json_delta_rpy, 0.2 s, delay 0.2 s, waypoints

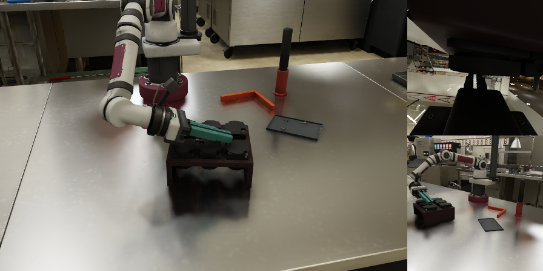R 519 75 110, 6 94 -34, -100 6 0, 6. Camera 1201 -133 531, -84 19 -51, 22 98 1

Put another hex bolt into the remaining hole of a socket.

{"arm": {"position": {"x": 0.8, "y": 0.6, "z": -4.0}, "rotation": {"roll": -0.1, "pitch": 0.0, "yaw": 0.3}}}
